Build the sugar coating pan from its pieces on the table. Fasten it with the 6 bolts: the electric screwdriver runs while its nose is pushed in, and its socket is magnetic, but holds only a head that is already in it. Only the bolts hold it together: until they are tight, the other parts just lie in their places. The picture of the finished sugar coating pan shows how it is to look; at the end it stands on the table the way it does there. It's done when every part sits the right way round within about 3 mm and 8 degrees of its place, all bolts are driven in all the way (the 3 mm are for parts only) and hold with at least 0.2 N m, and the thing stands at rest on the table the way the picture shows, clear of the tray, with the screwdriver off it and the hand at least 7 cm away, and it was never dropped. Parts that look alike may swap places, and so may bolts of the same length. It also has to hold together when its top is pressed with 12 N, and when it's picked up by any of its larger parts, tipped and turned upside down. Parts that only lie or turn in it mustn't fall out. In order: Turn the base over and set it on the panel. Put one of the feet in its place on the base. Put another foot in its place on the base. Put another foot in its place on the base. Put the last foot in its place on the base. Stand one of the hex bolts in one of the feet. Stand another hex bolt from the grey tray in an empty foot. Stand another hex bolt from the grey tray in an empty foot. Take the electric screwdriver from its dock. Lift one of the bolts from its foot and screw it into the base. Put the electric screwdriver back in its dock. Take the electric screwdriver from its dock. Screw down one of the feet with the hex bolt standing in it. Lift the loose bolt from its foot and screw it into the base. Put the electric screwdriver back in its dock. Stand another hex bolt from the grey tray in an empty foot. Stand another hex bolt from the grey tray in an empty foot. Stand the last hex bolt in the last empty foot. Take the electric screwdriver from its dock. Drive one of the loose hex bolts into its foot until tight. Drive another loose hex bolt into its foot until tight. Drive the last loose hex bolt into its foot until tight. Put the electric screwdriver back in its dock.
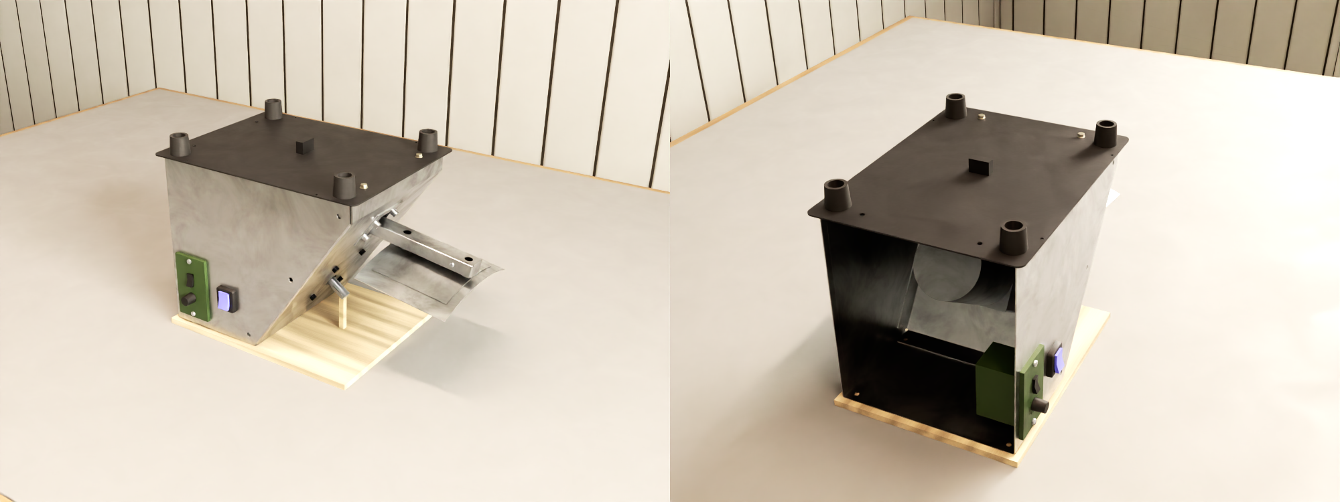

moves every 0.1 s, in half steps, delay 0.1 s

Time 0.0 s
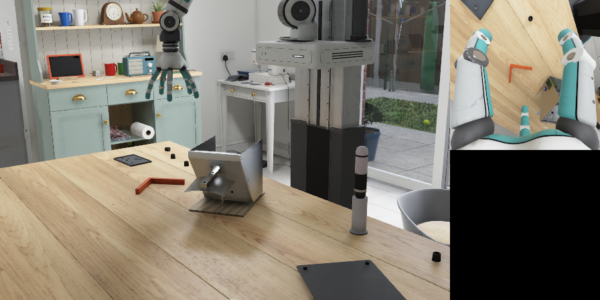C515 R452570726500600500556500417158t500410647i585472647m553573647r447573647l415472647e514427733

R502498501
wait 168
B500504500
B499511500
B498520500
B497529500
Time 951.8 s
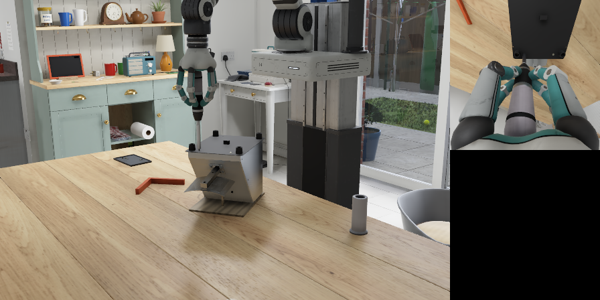C515 R480561626498600500527500404024t500476646i518499645m510515645r488515646l478494646e529437693

R501500503t498523487
Rt498523487
R501500503t498523486
Rt498523486
Rt498523486
Rt498523486
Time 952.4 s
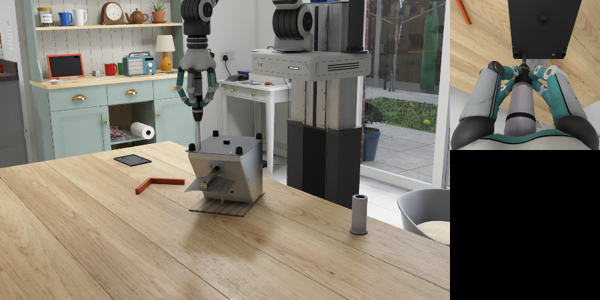C515 R480561626498600500527500404024t500477646i518499645m510515645r488515646l478494646e529437693

Rt498523486
Rt498523486
Rt498523486
Rt498523486
Rt498523486
Rt498523486
R502502504t498523486
R504508505t498523486
R502508504t498523486
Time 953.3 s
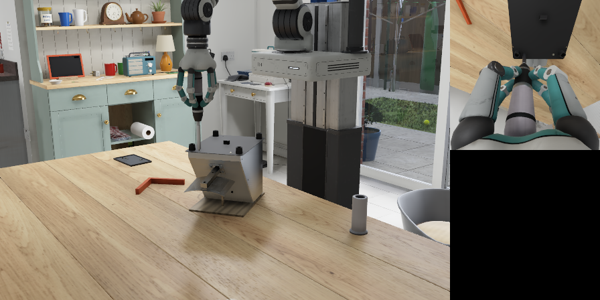C515 R480562626498600500527500404024t500477646i518499645m510515645r488515646l478494646e529437693

Rt498523486
Rt498523486
Rt498523486
R502504504t498523486
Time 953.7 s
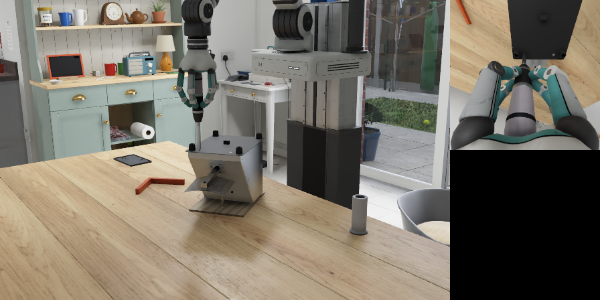C515 R480562626498600500527500404024t500477646i518499645m510515645r488515646l478494646e529438692

R504504505t498523486
Rt498523486
Rt498523486
Rt498523486
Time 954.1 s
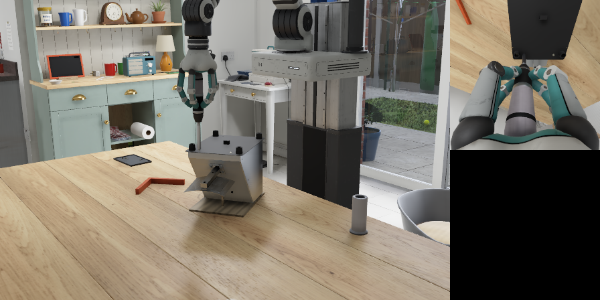C515 R480562626498600500527500404024t500477646i518499645m509515645r488515646l478494646e529437692

R501504506t498523486
Rt498523486
Rt498523486
R499502504t498523486
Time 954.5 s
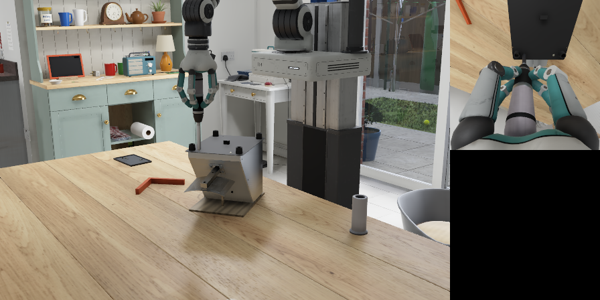C515 R480562626498600499527500404024t500477646i518499645m509515645r488515646l478494646e529437692

Rt498523486
R501504503t498523486
Rt498523486
R501500503t498523486
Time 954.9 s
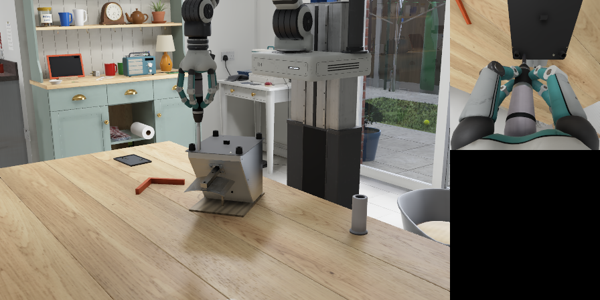C515 R480562626498600499527500404024t500477646i518499645m510515645r488515646l478494646e529438692

R502494501t498523486
R502494501t498523486
Rt498523486
Rt498523486
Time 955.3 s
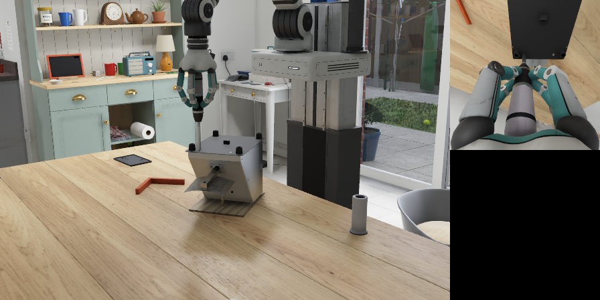C515 R480562625498600500527500404024t500476646i518499645m510515645r488515646l478494646e529438692

Rt498523486
Rt498523486
Rt498523486
Rt498523486
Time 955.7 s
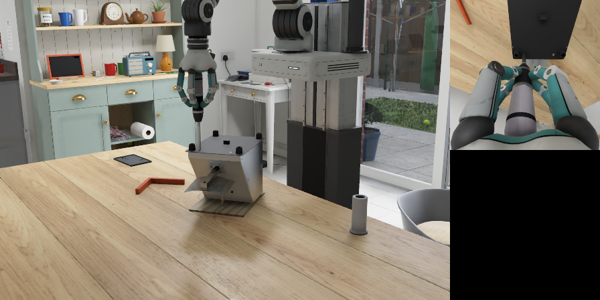C515 R480562625498600500527500404024t500476646i518499645m510515645r488515646l478494646e529438692

Rt498523486
Rt498523486
Rt498523486
R501494503t498523486
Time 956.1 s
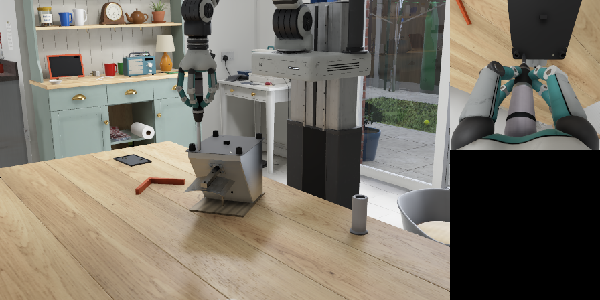C515 R480562625498600500527500404024t500476646i518499645m510515645r488515646l478494646e529437692

R499488504t498523486
R499486504t498523487
Rt498523487
Rt498523486
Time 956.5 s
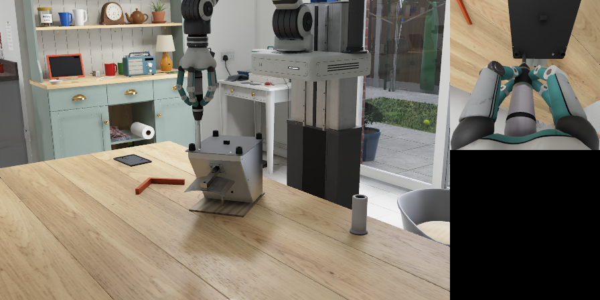C515 R480561626498600500527500404024t500477646i519499645m510515646r488515646l478494646e529437693

Rt498523486
Rt498523486
Rt498523486
Rt498523486
Rt498523486
Rt498523486m491491493
Rt498523486
Rt498523486
Rt498523486
Rt498523486
Rt498523486
Rt498523486
Rt498523486
Rt498523486
Rt498523486
Rt498523486
Rt498523486
Rt498523486
Rt498523486
Rt498523486
Rt498523486
Rt498523486
Rt498523486
Rt498523486
Rt498523486
Rt498523486
Rt498523486
Rt498523486
Rt498523486
Rt498523486
Rt498523486
Rt498523486
Rt498523486
Rt498523486
Rt498523486m492491493
Rt498523486
Rt498523486
Rt498523486
R501496503498500499500t498523486
Rt498523486
Rt498523486
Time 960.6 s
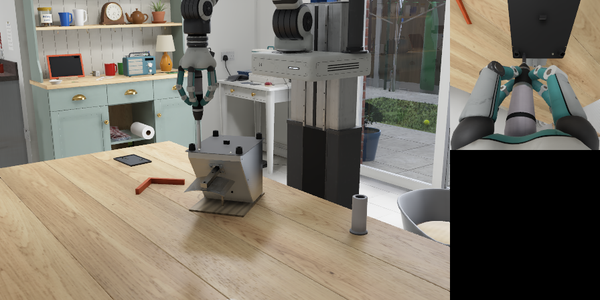C515 R480561626499600499527499404024t500476646i519499645m510515645r488515646l478494646e529437693

Rt498523486
Rt498523486
Rt498523486
Rt498523486
Rt498523486
Rt498523486
R501498503t498523486
Rt498523486
R499500504t498523486
R499500504t498523486
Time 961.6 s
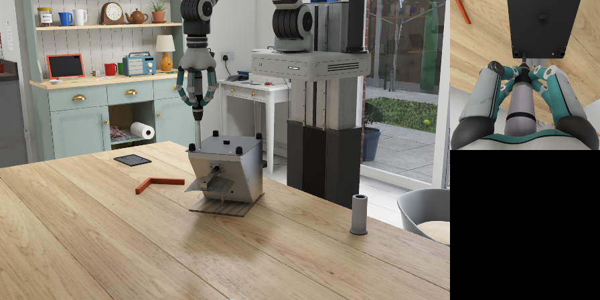C515 R480561626499600499527499404024t500476646i519499645m510515645r488515646l478494646e529437693

R502500504t498523486
R502500504t498523486
R501502503t498523487
Rt498523487
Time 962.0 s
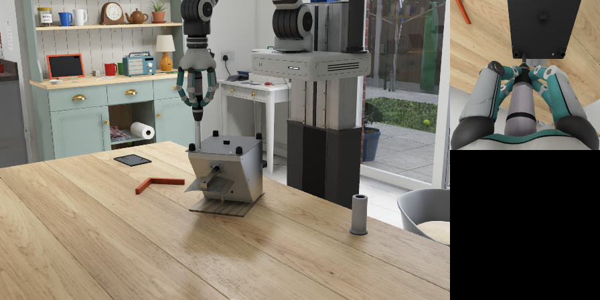C515 R480561626499600499527499404024t500477646i519499645m510515645r488515646l478494646e529437693

R501502503t498523487
Rt498523487
Rt498523486
Rt498523486
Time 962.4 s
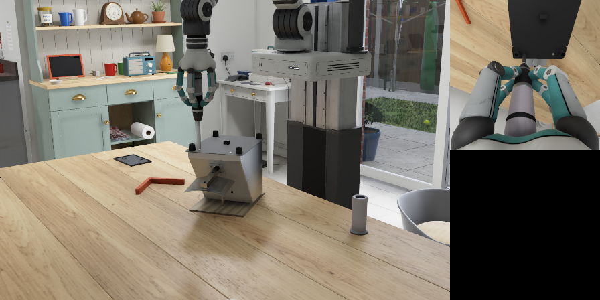C515 R480561626499600499527500404024t500477646i519499645m510515645r488515646l478494646e529437693

Rt498523486
Rt498523487m492492494
Rt498523487
Rt498523487
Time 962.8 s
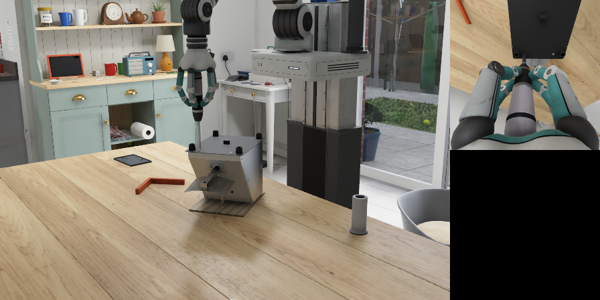C515 R480561626499600499527500404024t500477646i519499645m510515645r488515646l478494646e528437693

Rt498523486
Rt498523486
R502506504t498523486
R504510505t498523487
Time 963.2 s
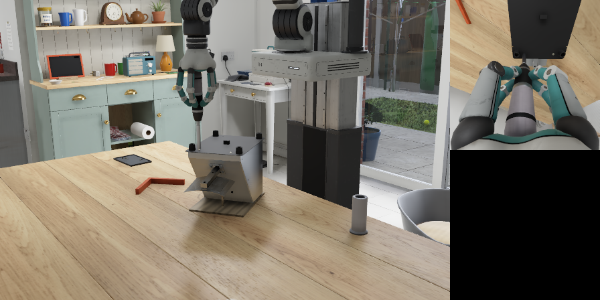C515 R480561626499600499527500404024t500477646i519499645m510515645r488515646l478494646e528437693

Rt498523487
R503506502t498523486
R504506505t498523486
Rt498523486
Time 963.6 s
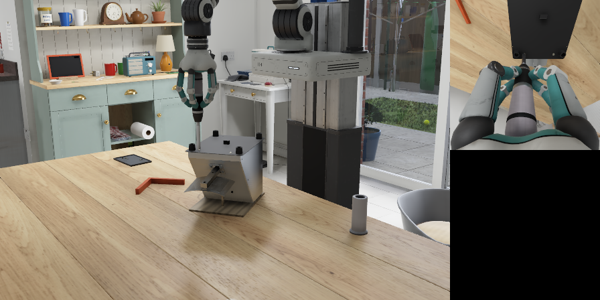C515 R480562625498600499527500404024t500476646i519498645m510515645r488515646l478494646e529438692

Rt498523486
R500504507t498523486
Rt498523486
Rt498523487
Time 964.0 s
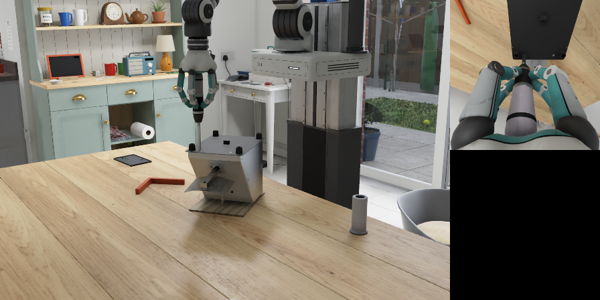C515 R480563626498600499527499404024t500477646i519498645m510515645r488515646l478494646e529437692

R499504504t498523487
R498504503t498523487
R499504502t498523487
Rt498523487
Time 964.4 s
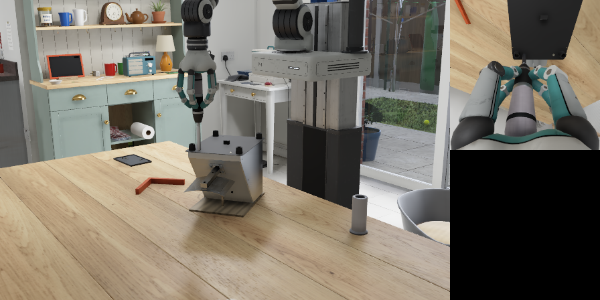C515 R480563626499600499527499404024t500477646i519498645m510515645r488515646l478494646e528438693

R502502501t498523486
R503502502t498523486
Rt498523486
R502502504t498523486
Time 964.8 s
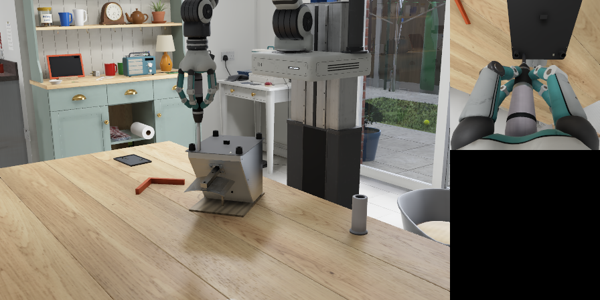C515 R480563626499600499527500404024t500477646i519498645m510515645r488515646l478494646e528438692

R501498503t498523486
R502492501t498523486
Rt498523486
Rt498523486l536504475
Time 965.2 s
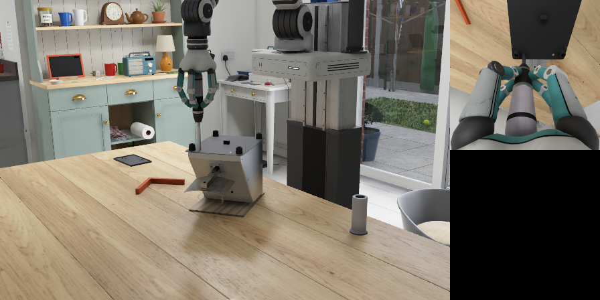C515 R480562625499600499527500404024t500476646i519498645m510515645r488515646l478494646e528438692

Rt498523486
Rt498523486
Rt498523486
Rt498523486
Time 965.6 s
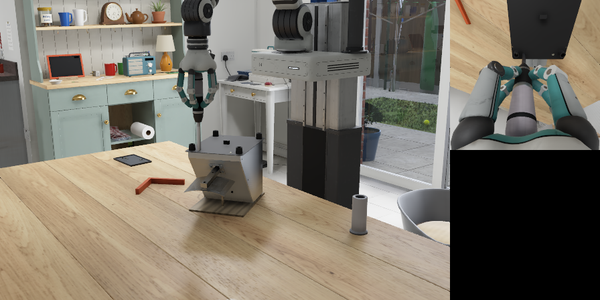C515 R480562625499600499527500404024t500476646i519498645m510515645r488515646l478493646e529438692

Rt498523486
Rt498523486
Rt498523486
R501498503t498523486
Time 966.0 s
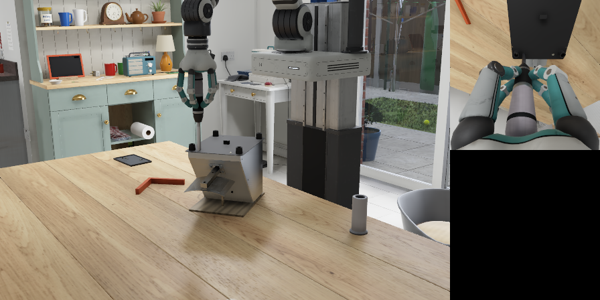C515 R480562625499600499527500404024t500476646i519498645m510515645r488515646l478493646e529438692

R501502503t498523486
R501506503t498523486
R501510503t498523486
Rt498523486
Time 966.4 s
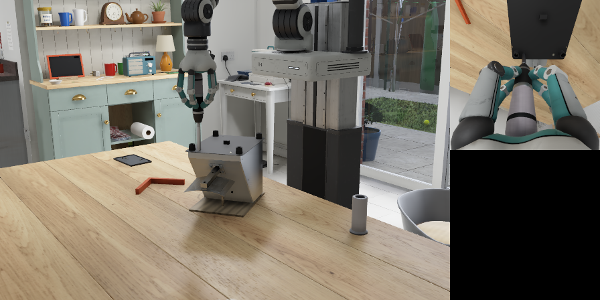C515 R480563625499600499527500404024t500476646i519498645m510515645r488515646l478493646e528438692

Rt498523486
Rt498523486
R502506504t498523486
Rt498523486
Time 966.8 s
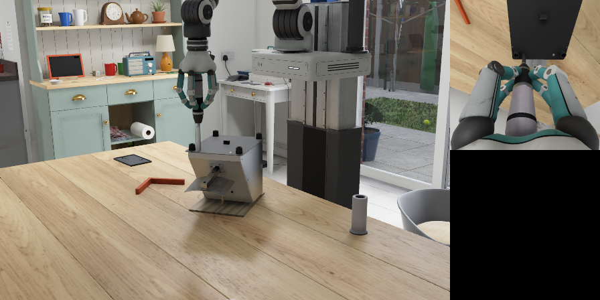C515 R480563625499600499527500404024t500476646i519498645m510515645r488515646l478493646e528438692

R502506504t498523486
R501506503t498523486
R499508504t498523486
Rt498523487
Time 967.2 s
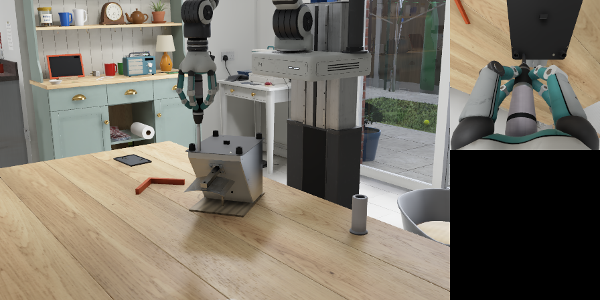C515 R480563625499600499527500404024t500476646i519498645m510515645r488515646l479493646e528438692

R502506504t498523487
Rt498523487i477491489
Rt498523486
Rt498523486
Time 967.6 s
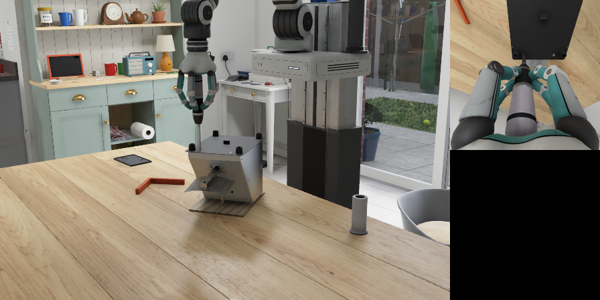C515 R480564625499600499527500404024t500476646i519498645m510515645r488515646l479493646e528438692

R502506504t498523487
Rt498523487
Rt498523487
R501506503t498523486
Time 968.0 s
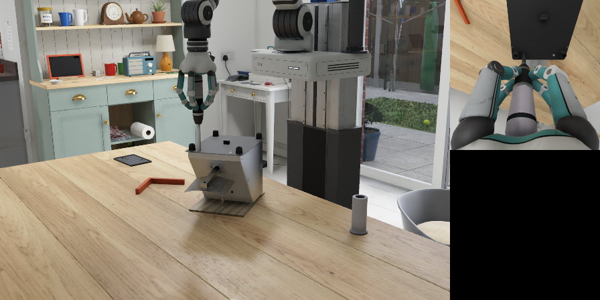C515 R480564625499600499527500404024t500476646i519498645m510515645r488515646l478493646e528438692

Rt498523486
R502508504t498523486i475497487m488494494r501482491l535499476
R502506504t498523487i476502487m485496494l534495477
Rt499523486i476504487r498481491l534493477
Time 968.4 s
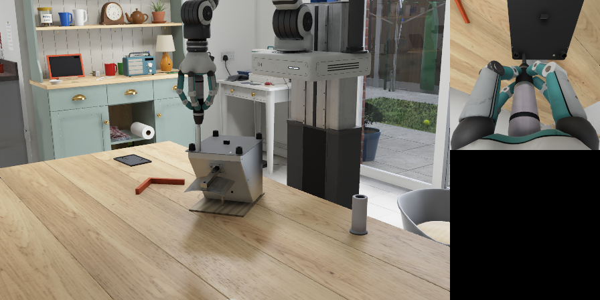C515 R480564625499600499528500404024t500476646i520491646m514513645r493516645l481499645e528438691

Rt499523486r501482491
Rt499523486l535495477
Rt499523486i476501487
Rt499523486
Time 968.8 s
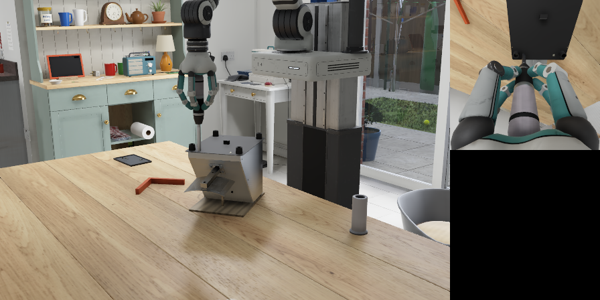C515 R480564625499600499527500404024t500476646i520493646m512514645r491515645l480497645e528438691

Rt499523486m487494493l535495477
Rt499523486
Rt499523486
Rt499524486l535494478
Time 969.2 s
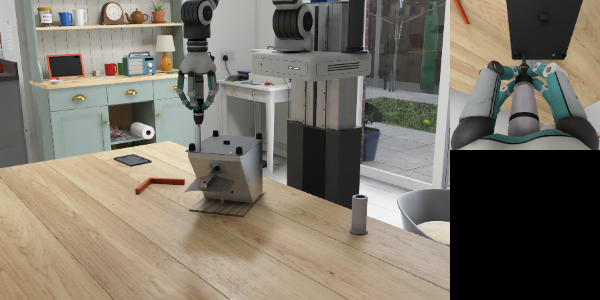C515 R480564625499600499527500404024t500476646i520493646m512514645r491515645l480497645e528438691

Rt499524486
Rt499524486m486495493
Rt499524486
Rt499524486l534494478
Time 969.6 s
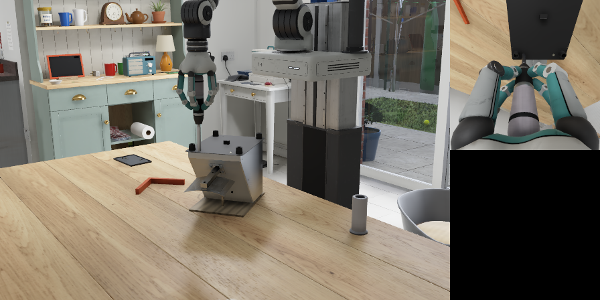C515 R480564625499600499527500404024t500476646i520493646m511514645r490515645l480496646e528438691

Rt499524486i476500487r504482490
Rt499524486m488494494
Rt499524486i476498487m490493494r506484490l534496478
Rt499524486r506484491
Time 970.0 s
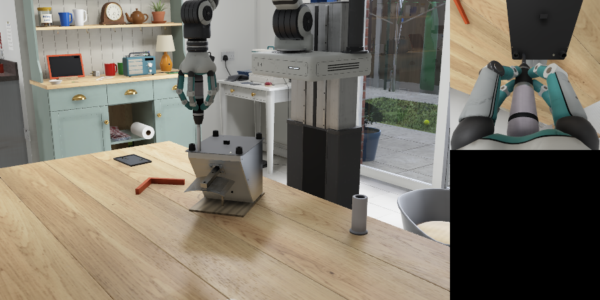C515 R480564625499600499527500404024t500476646i520495645m509516645r488514645l479495646e528438691

Rt499524486i475497487
Rt498524486m491492494
Rt498524486
Rt498524486
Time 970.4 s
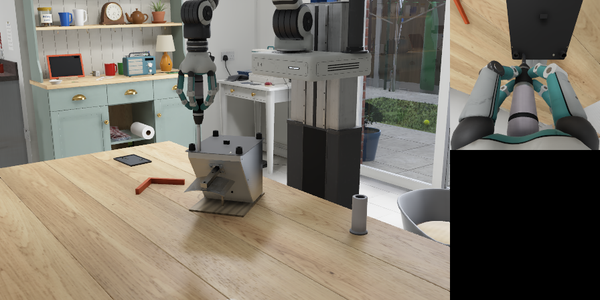C515 R480564625499600499527500404024t500476646i520494645m509516645r488514645l479495646e528438691

Rt498524486
Rt498524486m492492494
Rt498524486
Rt498524486i475498487
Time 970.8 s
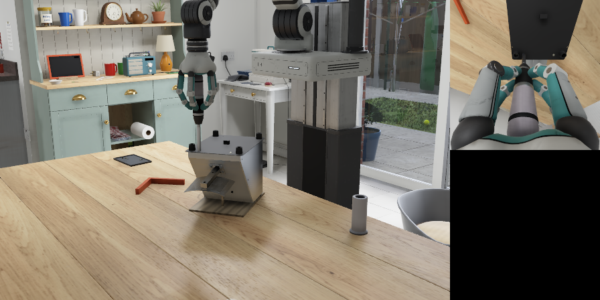C515 R480564625499600499527499404024t500476646i520494645m509515645r489514645l479495646e528438691

R501502506t498524486
R499496504500500500500t498524486
R501492503t498524486m492491494
Rt498524486i475498486
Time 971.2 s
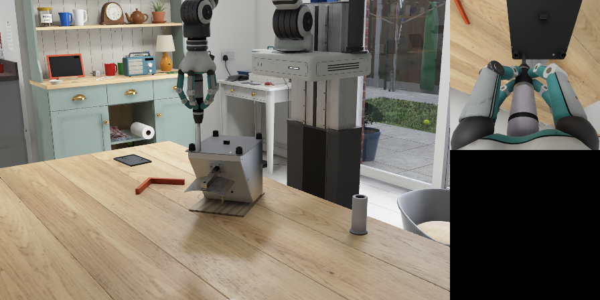C515 R480563625499600499527500404024t500476646i520495646m510515645r488515646l479495646e528438692

Rt498524486r506485491
Rt498524486m493491494
Rt498524486
Rt498524486
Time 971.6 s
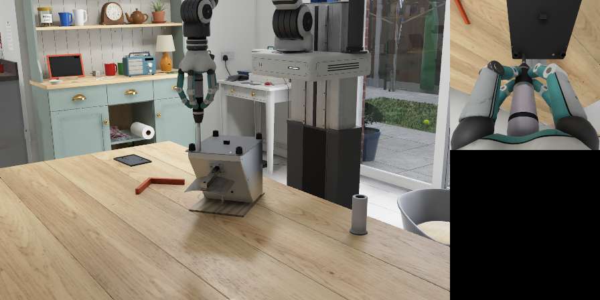C515 R480563625499600499527500404024t500476646i520495646m510515645r488515646l479495646e528438692

Rt498524486i474498486
Rt498524486l534496479
Rt498524486
Rt498524486
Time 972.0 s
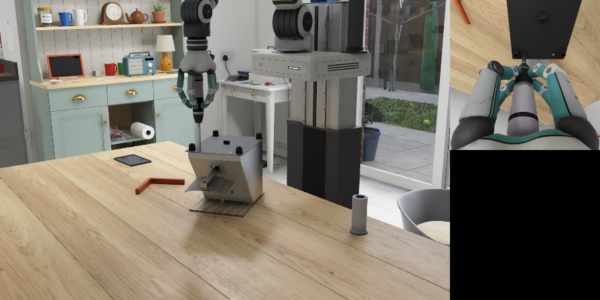C515 R480563625499600499527500404024t500476646i520494646m510515645r488515646l479495646e528438692

Rt498524486
Rt498524486
Rt498524486m493490494
Rt498524486m494490494
